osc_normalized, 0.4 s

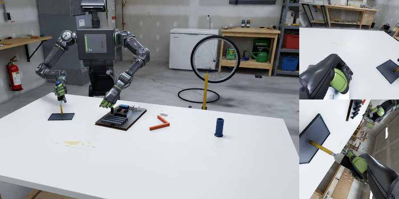R 615 -198 912, 80 -54 -26, 54 84 -5, 0, tips 65 97 78, 21 30 70, 5 29 60, -11 28 55, -27 37 70. L 638 95 857, -17 -61 -77, -98 15 10, 0, tips 21 -44 80, 17 -47 124, 6 -44 74, -10 -40 66, -22 -38 60. Base. Camera 2140 337 1476, -93 3 -36, 4 100 0

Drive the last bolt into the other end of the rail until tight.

[-0.030, -0.026, 0.000, 0.006, -0.001, -0.434, 0.99, 0.000, 0.000, 0.000, 0.000, 0.000, 0.000, 0.000, 0.000, 0.000, 0.000, 0.000, 0.000, 0.000, 0.000, 0.000, -0.001, 0.002, 0.000, 0.000, 0.000, 0.000, 1.00, 0.000, 0.000, 0.000, 0.000, 0.000, 0.000, 0.000, 0.000, 0.000, 0.000, 0.000, 0.000, 0.000, 0.000, 0.000, 0.000, 0.000, 0.000]
